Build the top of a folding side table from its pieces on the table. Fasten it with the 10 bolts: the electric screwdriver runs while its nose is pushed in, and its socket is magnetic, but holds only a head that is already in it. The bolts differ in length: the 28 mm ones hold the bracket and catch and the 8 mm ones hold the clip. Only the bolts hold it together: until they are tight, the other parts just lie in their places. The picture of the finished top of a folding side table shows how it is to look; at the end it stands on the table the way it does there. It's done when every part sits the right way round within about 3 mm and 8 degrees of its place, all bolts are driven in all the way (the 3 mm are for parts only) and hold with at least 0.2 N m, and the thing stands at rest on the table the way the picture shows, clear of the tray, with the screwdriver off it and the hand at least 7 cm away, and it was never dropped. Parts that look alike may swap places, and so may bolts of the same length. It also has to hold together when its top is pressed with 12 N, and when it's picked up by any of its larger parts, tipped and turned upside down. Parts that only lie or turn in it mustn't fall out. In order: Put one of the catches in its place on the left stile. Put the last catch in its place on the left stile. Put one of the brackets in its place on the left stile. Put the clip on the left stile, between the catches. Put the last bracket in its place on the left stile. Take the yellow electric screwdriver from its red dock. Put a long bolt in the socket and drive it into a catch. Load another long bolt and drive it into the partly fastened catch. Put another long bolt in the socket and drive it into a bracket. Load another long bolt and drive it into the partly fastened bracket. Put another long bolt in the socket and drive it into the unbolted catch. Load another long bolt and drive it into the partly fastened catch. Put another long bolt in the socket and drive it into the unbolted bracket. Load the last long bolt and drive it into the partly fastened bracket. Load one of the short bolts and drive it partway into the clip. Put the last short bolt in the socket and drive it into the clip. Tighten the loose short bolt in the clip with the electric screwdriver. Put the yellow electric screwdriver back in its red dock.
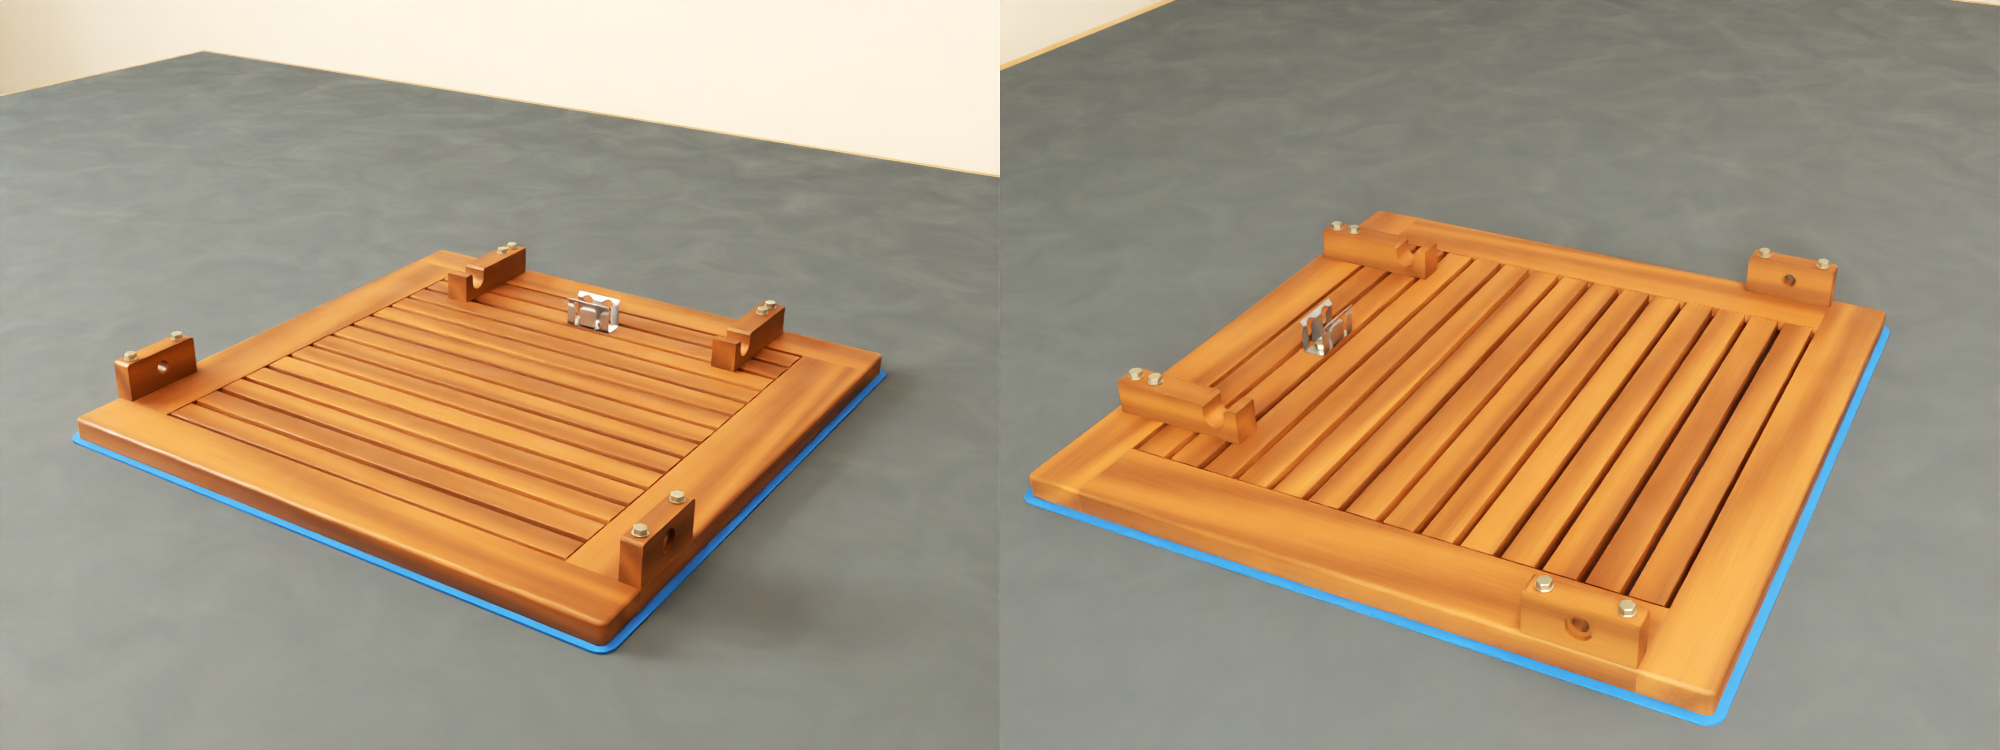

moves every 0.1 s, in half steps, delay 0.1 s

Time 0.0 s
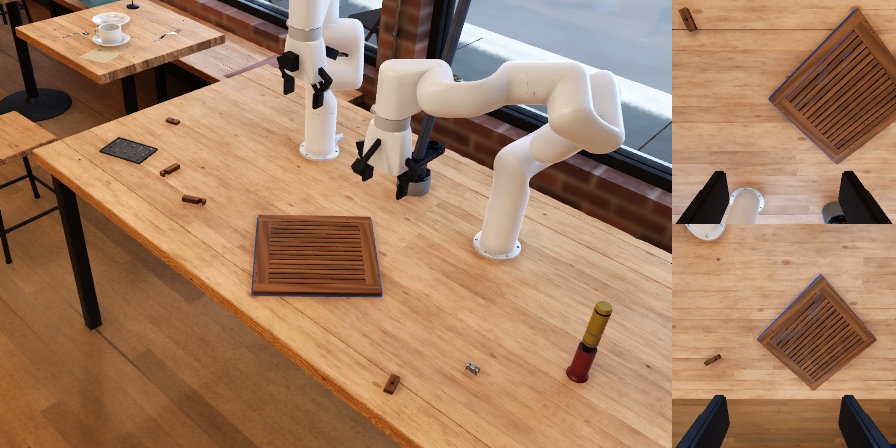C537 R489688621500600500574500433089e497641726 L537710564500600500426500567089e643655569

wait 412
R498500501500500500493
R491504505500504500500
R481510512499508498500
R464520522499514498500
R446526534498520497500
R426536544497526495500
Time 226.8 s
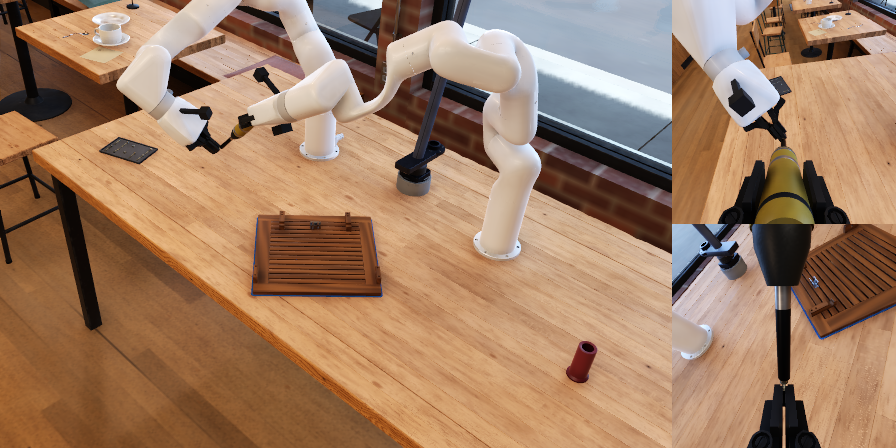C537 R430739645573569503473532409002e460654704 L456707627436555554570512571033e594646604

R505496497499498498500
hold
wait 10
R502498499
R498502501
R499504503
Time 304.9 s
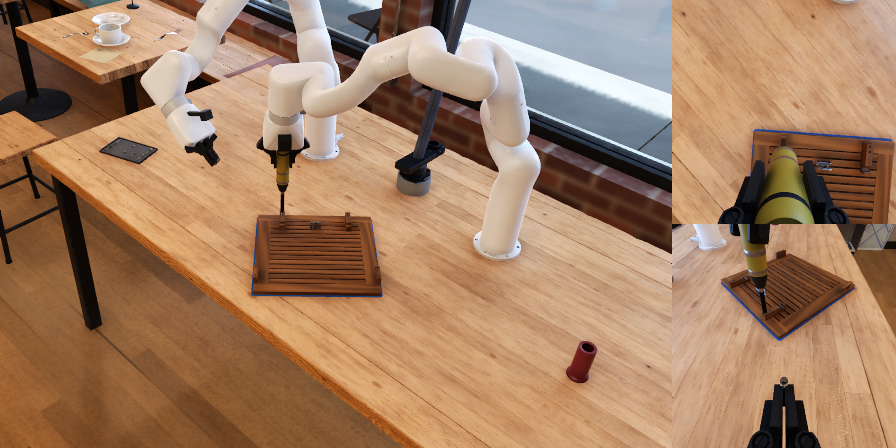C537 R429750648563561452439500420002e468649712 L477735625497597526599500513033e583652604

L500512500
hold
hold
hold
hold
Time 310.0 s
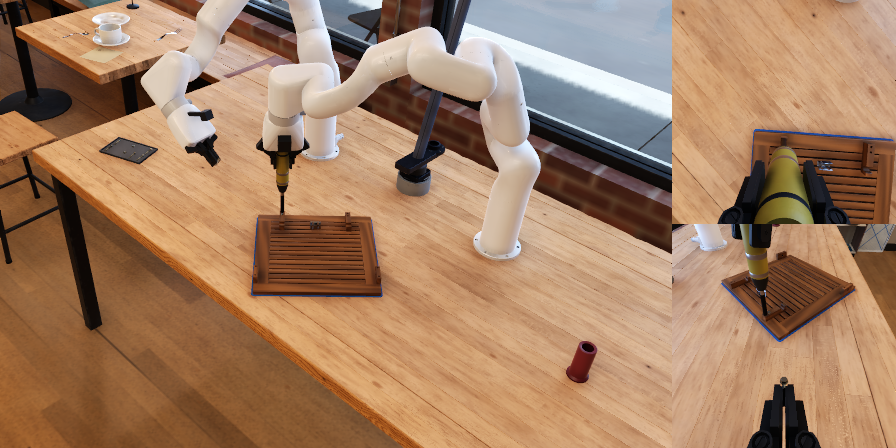C537 R429750648563561452440500420002e467649713 L477735625497597526599500513033e583652604

L498484501
L498476501
L498470501
L498474501
L500484500
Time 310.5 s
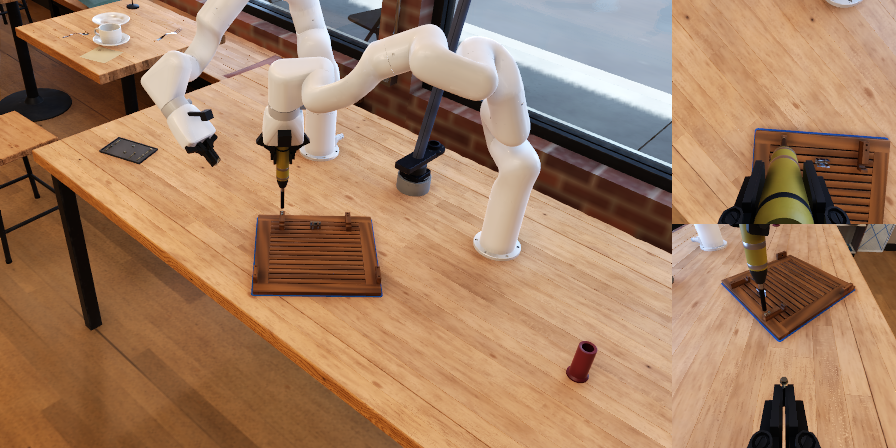C537 R429750648563561452440500420002e467649713 L477731626497597526599500513033e583652605

L498488501
hold
hold
hold
hold
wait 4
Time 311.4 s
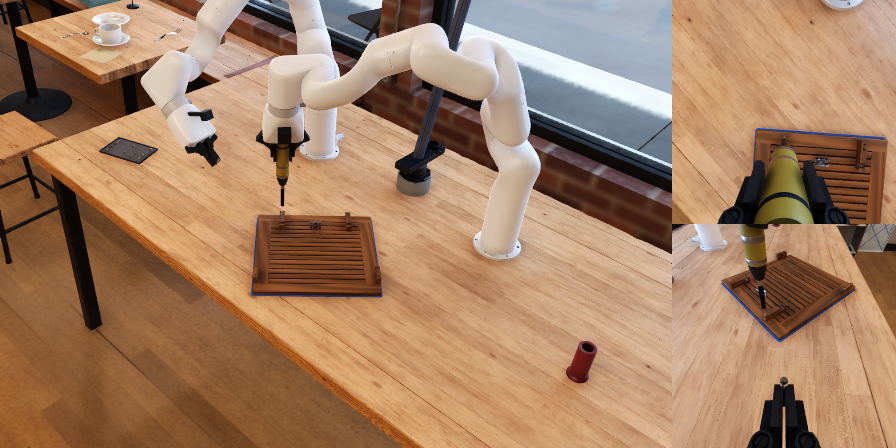C537 R429750648563561452440500420002e467649713 L477730626497597526599500513033e583652605

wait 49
L500492500
L500480500
L496462500502500503500
L483444503506500510500
L468432506514500519500
L448424511523498530500
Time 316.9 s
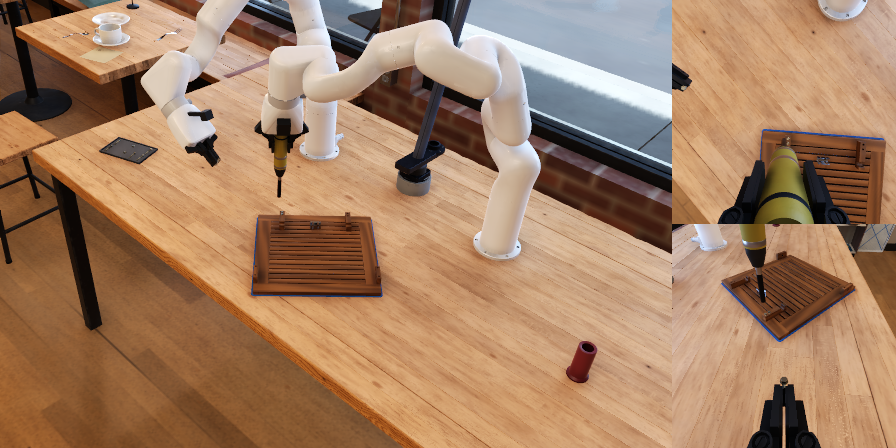C537 R429750648563561452440500420002e467649713 L475722626493596529599504513033e585651605

L432428512529498536500
L422438511531498539500
L422454511529498536500
L431478514523496530500
L448502515514496519500
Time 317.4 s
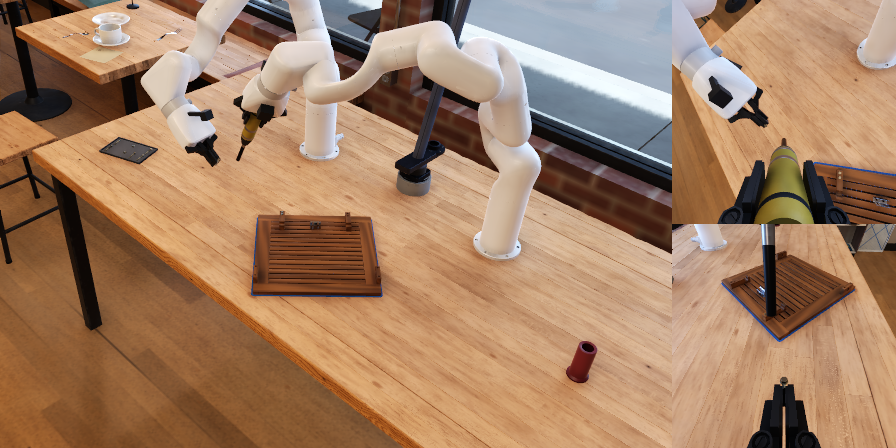C537 R429750648563561452440500420002e467649713 L457706629465579550594529518033e585651602

L466518517509498511500
L480520510
L493510504501500502500
hold
hold
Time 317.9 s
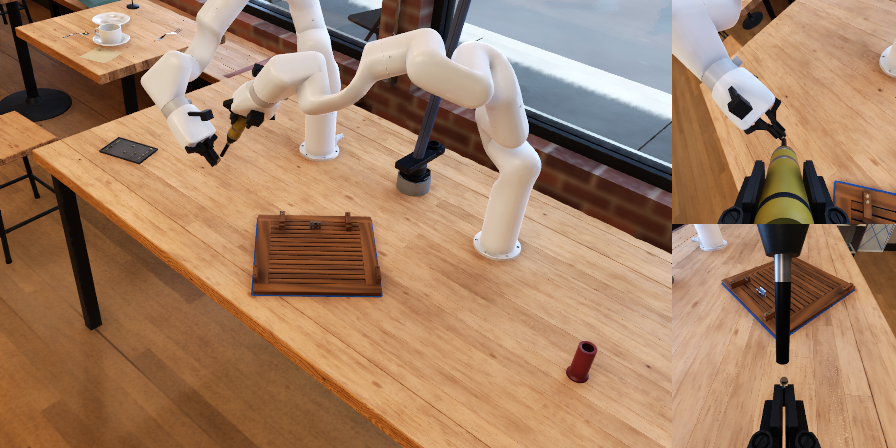C537 R429750648563561452440500420002e467649712 L451709632459574554591535521033e581654601

L500500500
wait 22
R503496498
R508492497
R510490496
R507490496
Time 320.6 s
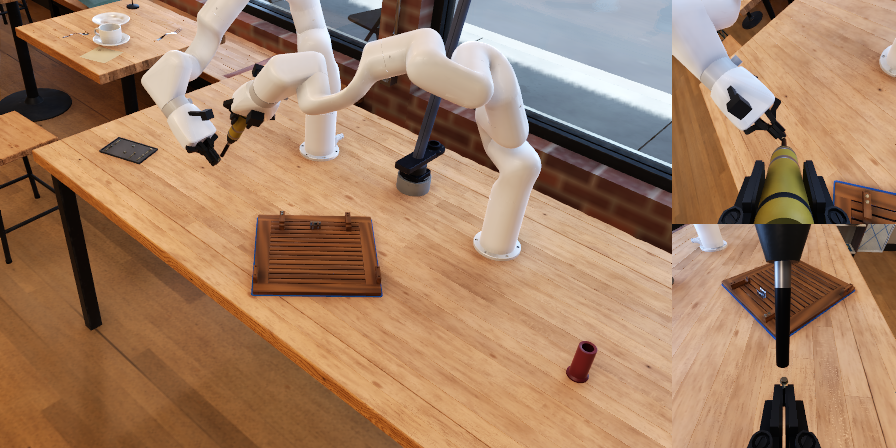C537 R429750647563561452440500420002e468648713 L451710632460574553591535521033e580654601

R504488495
R504490495
R503492498
R504496500
R502496499
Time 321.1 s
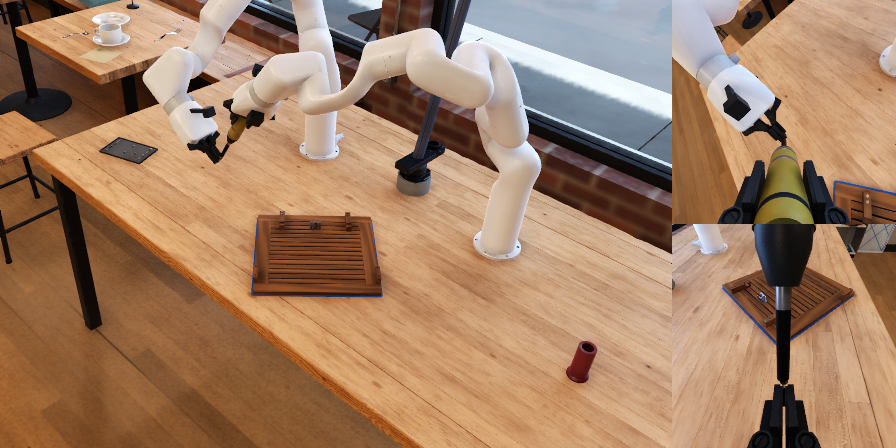C537 R431747647563561452440500420002e470647712 L451710632460574553591535521033e580654601

R502494499
hold
hold
hold
hold
hold
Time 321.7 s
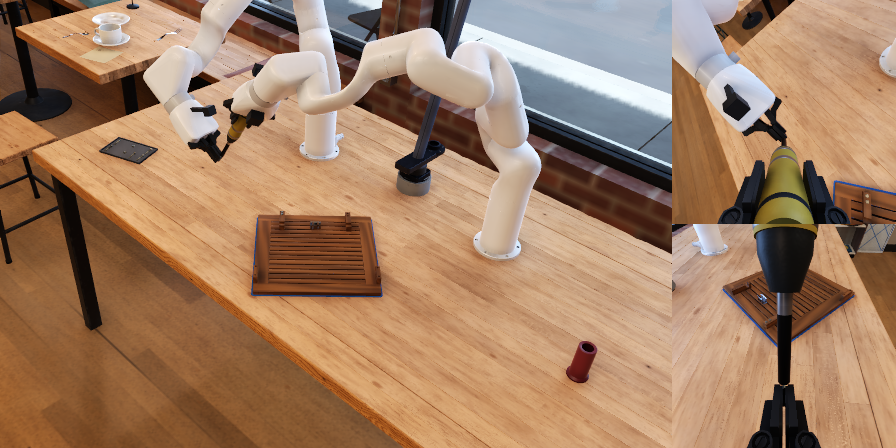C537 R431746646563561452439500420002e471647713 L451709632460574554591535521033e581654601

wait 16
R502500499500500500514
R502500499500500500508
hold
hold
R495496503
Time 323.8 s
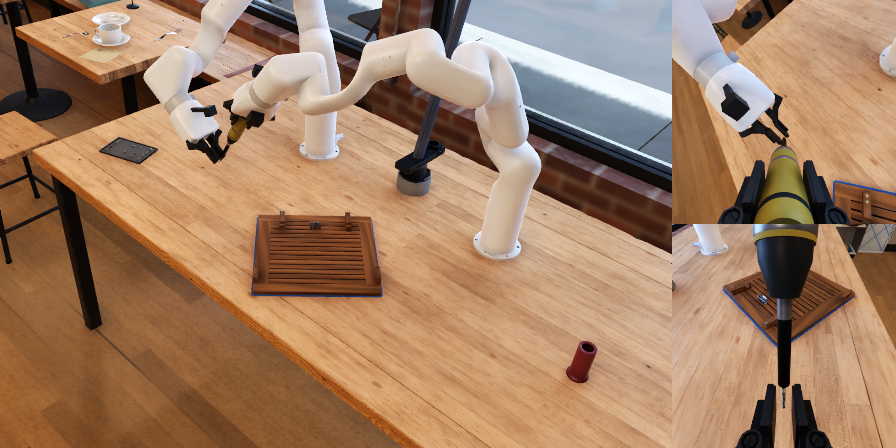C537 R431746646563561452440500420014e471647712 L451710632460574553592535521033e580654601

R486490508
R474478519502502499500 L501494497
R462468530505506497500 L502492496
R451466535515514493506 L505486492
R451478535529526487500 L508484486500498500500
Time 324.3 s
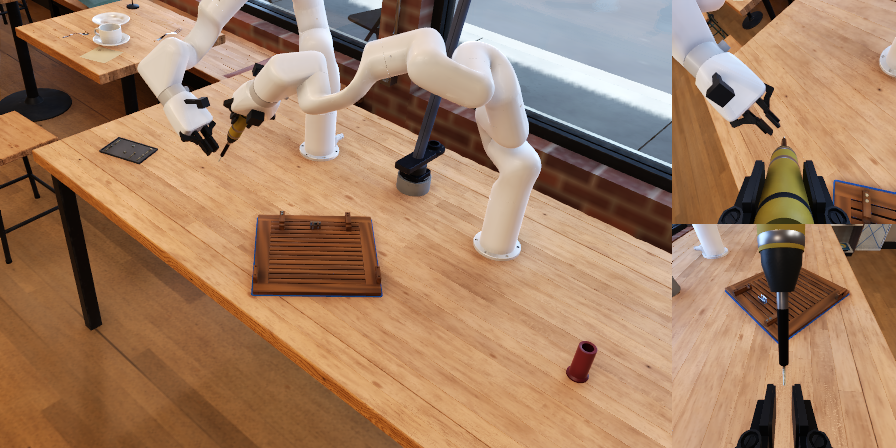C537 R425741651562562452437503422014e471647713 L451709632459574553591535521033e581654601

R459494528541536482500 L509486476500496496500
R463502528547544481500 L508492464499494491500
R464504525547546480500 L510500456498492489500
R465504527545548482500 L511506446497490488500
R462504526545550482500 L513508440496488486500
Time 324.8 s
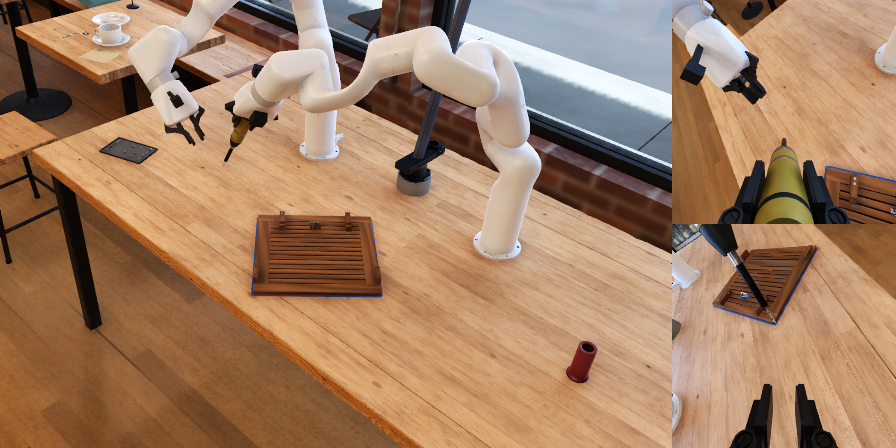C537 R415740658557569455418538457020e470647714 L453707623462577550592529525033e582653600

R464504525543550483500 L510506437496486486500
R464504522543552483500 L511508434496486486500
R464504525542554484500 L511508430496486486500
R464504525539554483500 L512508432496486486500
R462506526539556483500 L513508433494486487500
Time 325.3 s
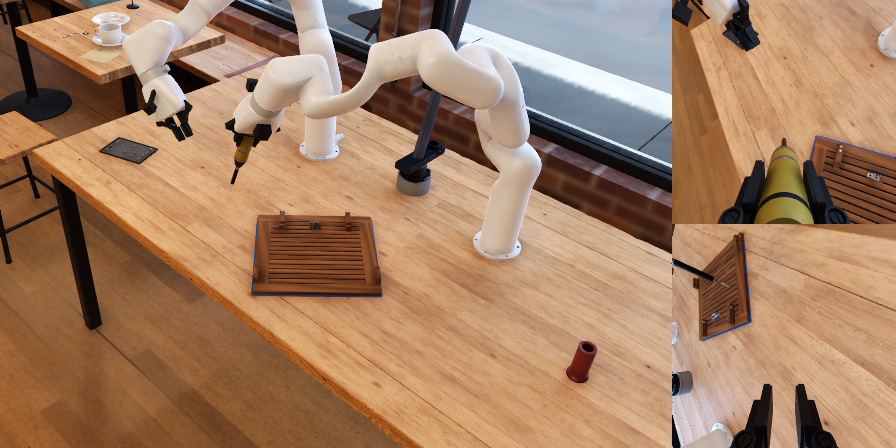C537 R405741665548577459420558515020e469648714 L456710606467584543592518536033e582653597

R462506526538556486500 L513508433494484487500
R465508524537558487500 L512510432493484485500
R467508523535558488500 L511508434494486487500
R465508524535560488500 L510508437494486487500
R466510525532560487500 L510504433494484487500
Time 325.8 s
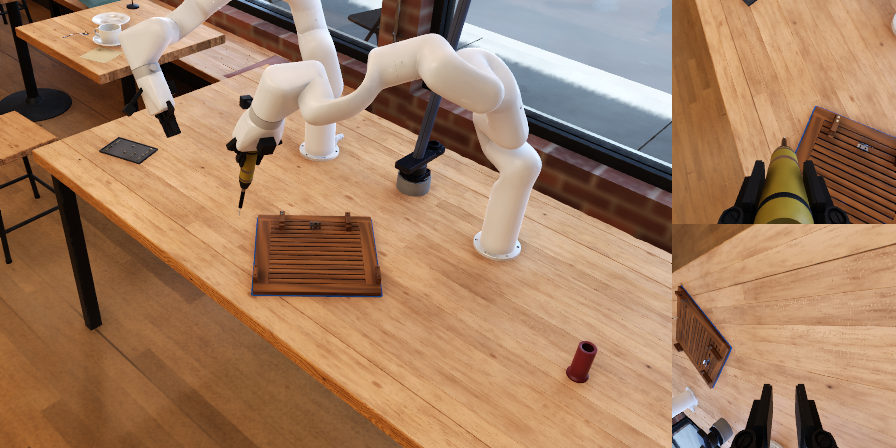C537 R396743671539585463450553569020e468648713 L460713590472590534588509547033e580655595

R465512527530562488500 L513506433494484487500
R467512523529560489500 L513506433493484488500
R466512521529562489500 L509506431494484490500
R465514524529564489500 L510510433493484488500
R465516524527564490500 L512510439494484490500
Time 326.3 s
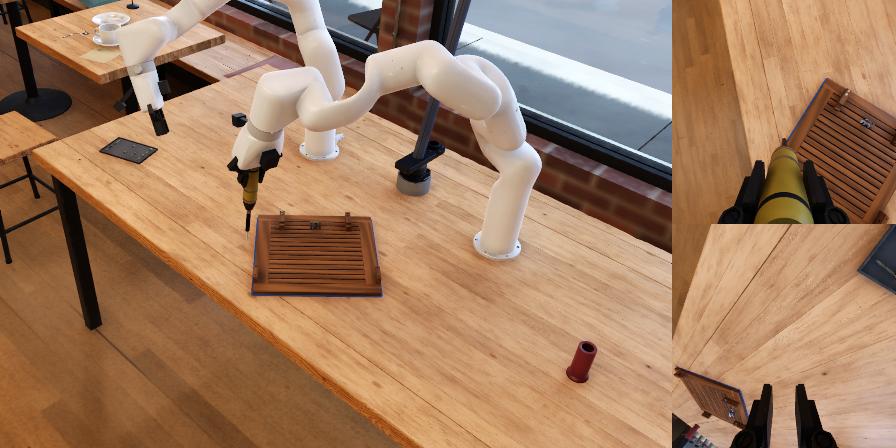C537 R387746677529590468502532595020e467649712 L462715572478594525581503559033e577658591

R465514524525564494500 L510508451495486491500
R467516523522566494500 L509512457496488493500
R466516526522566494500 L507522465497492495500
R467518523520566495500 L504524476496496498500
R467516523518566496500 L502526487496498498500
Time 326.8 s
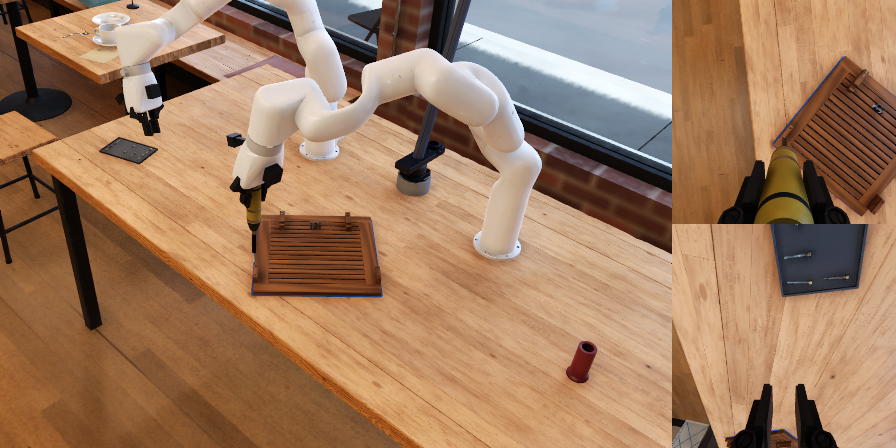C537 R378750684519595474557511581020e465650710 L465719560482596519574500567033e575661589

R467520523517568497500 L501528494499498498500
R466520521515568498500 L501524497
R466520521513568499500 L502514499
R465518524512568497500 L501506502
R467518523511566498500
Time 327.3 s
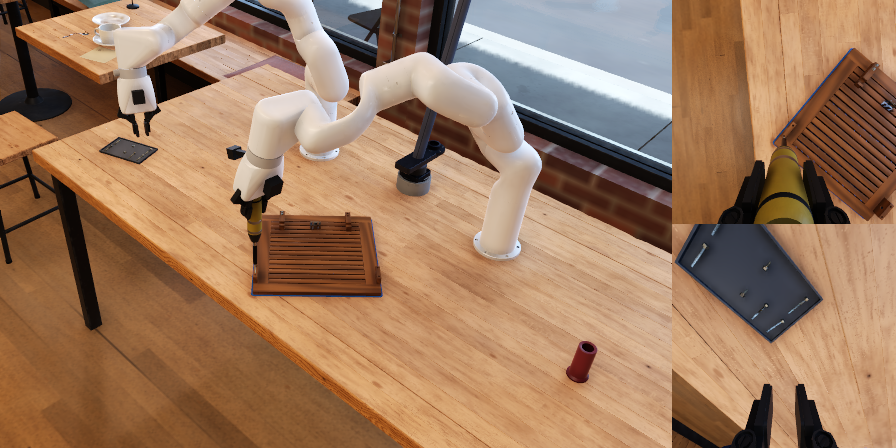C537 R369755690508598479594500534020e462652708 L465725559483597519573500568033e574662588

R467518523510568501500
R468520524508568502500
R470524523506566501500
R472528520504558502500
R476536510504544502500
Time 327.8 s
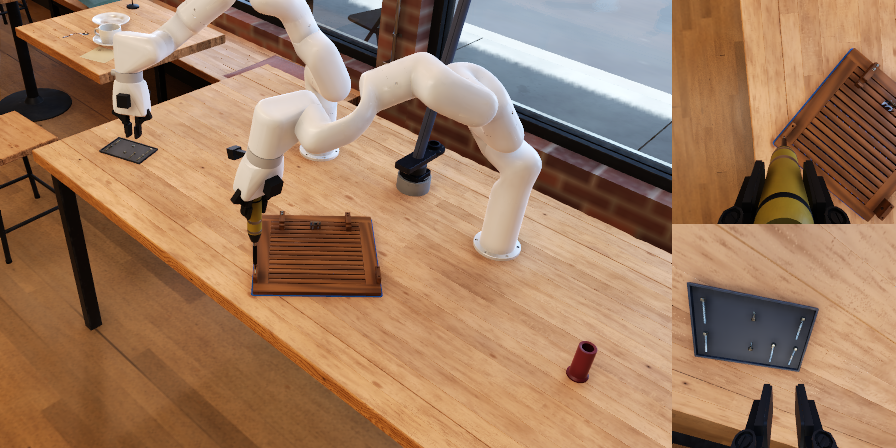C537 R361761696497599485597499474020e459655705 L465725559482597518573500568033e574661589

R484550505503526501500
R492554498501514502500
R496542498
R498524497
R501514497
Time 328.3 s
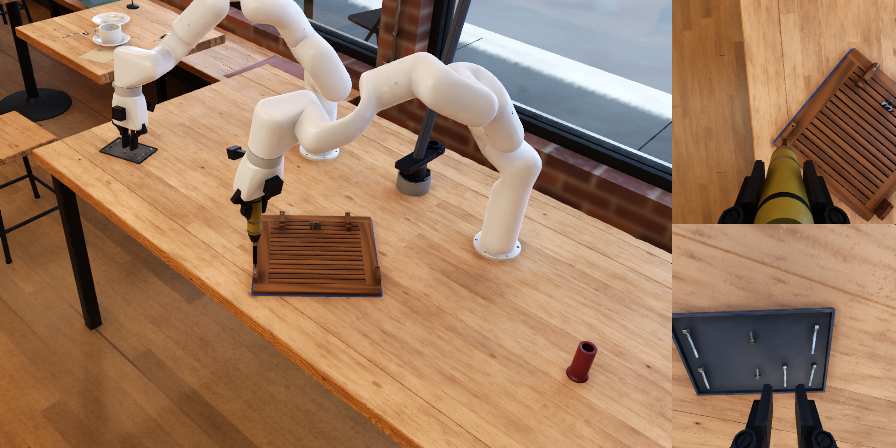C537 R358772696494599487590500457020e454660701 L465725559482597518573500568033e574661589

hold
hold
hold
hold
hold
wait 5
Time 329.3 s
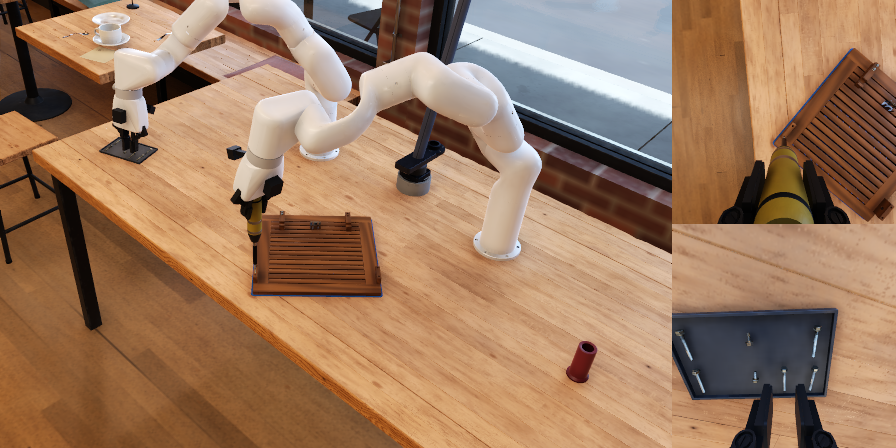C537 R358773696494599487591500457020e453660701 L465725559482597518573500568033e574661589

hold
hold
hold
hold
hold
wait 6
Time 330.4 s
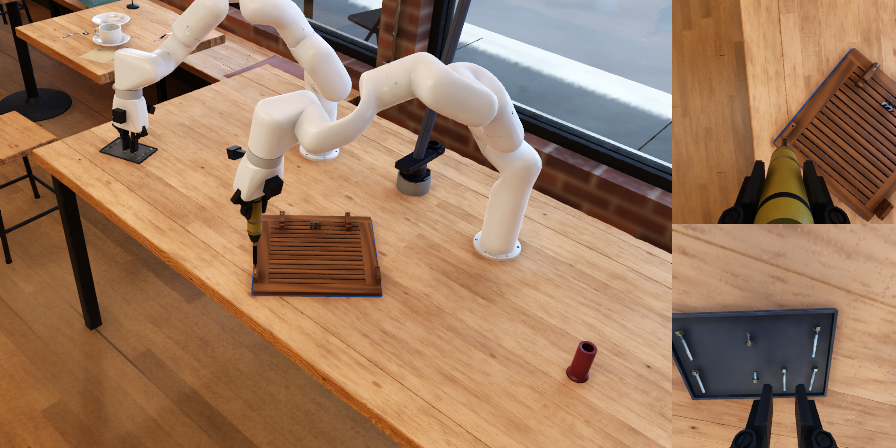C537 R358773696494599487591500457020e453660701 L465725559482597518573500568033e574661589

hold
hold
hold
hold
hold
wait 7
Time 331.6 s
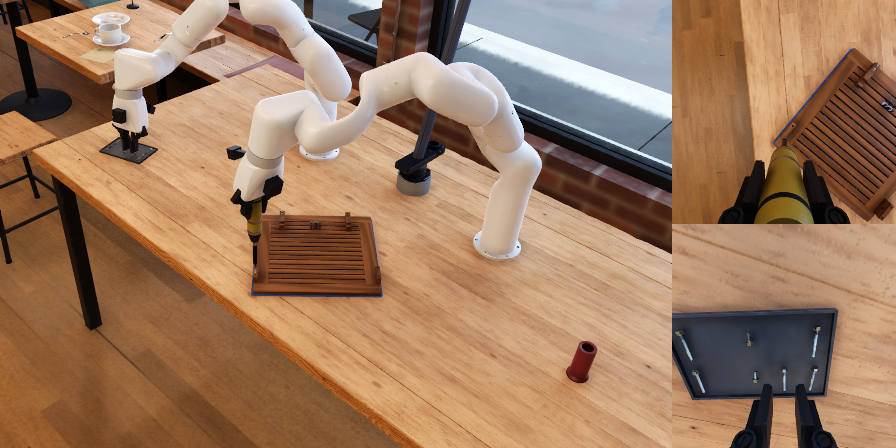C537 R358773696494599487591500457020e453660701 L465725559482597518573500568033e574661589

L500500500
L499502498
L499504498
L499506498
L500506500
L501508502
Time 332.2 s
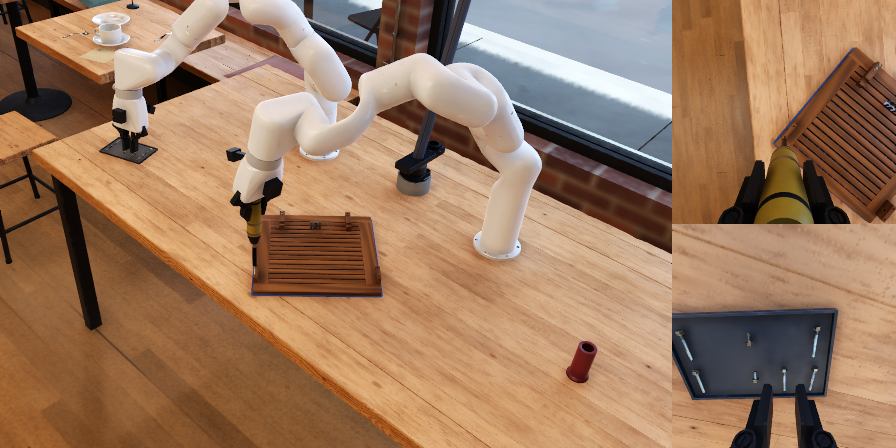C537 R358773696494599487591500457020e453660701 L465726559482597518573500568033e574662588

L499506503
hold
hold
hold
hold
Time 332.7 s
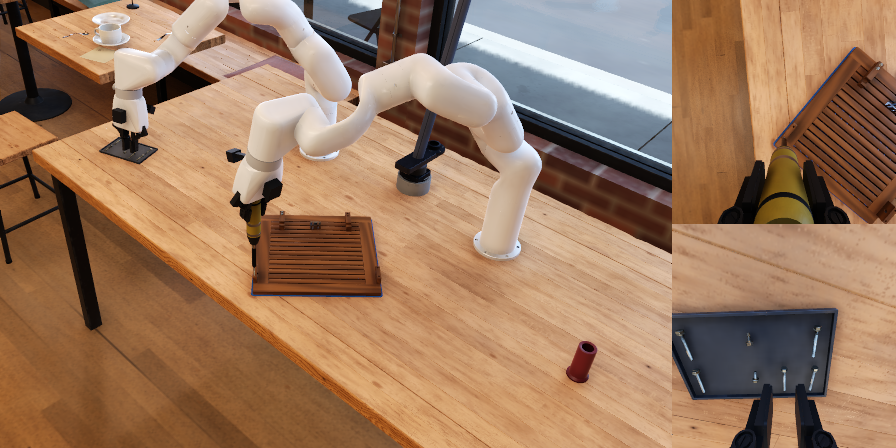C537 R358773696494599487591500457020e453660701 L464727559482597518573501568033e574662589

hold
hold
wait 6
L502498499
L502494499
L500492500
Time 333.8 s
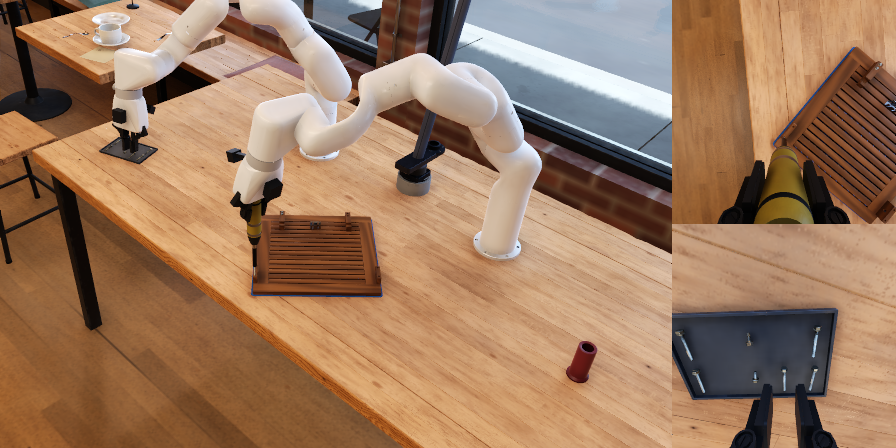C537 R358773696494599487591500457020e453660701 L465727559483597518573500568033e574662589

hold
hold
L500496500
L500500500
L500504500
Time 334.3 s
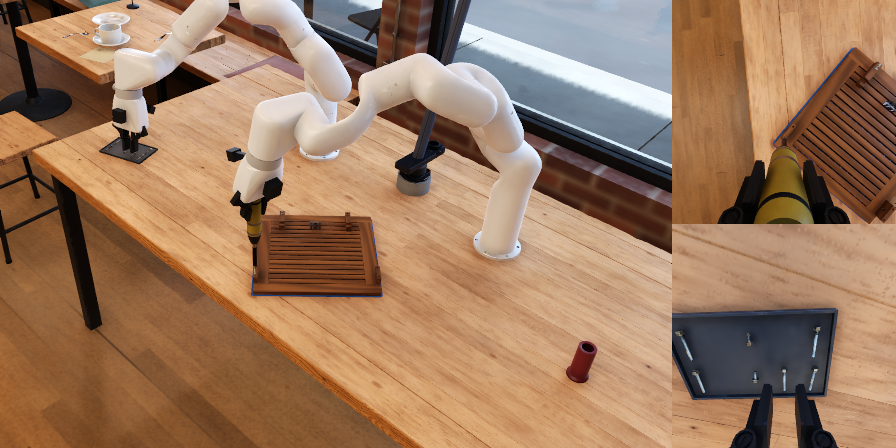C537 R358773696494599487591500457020e453660701 L465727559483597518573500568033e574662588

L500506500
L500506500
hold
hold
hold
hold
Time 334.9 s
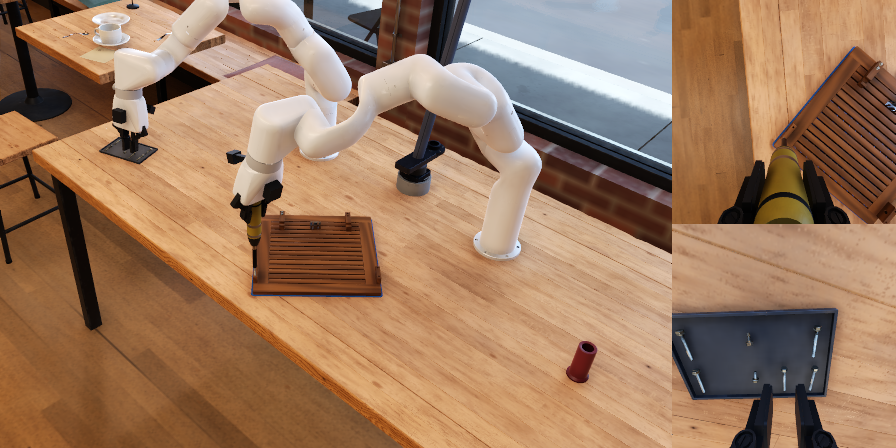C537 R358773696494599487591500457020e453660701 L465728559483597518573500568033e574662588

hold
hold
hold
hold
hold
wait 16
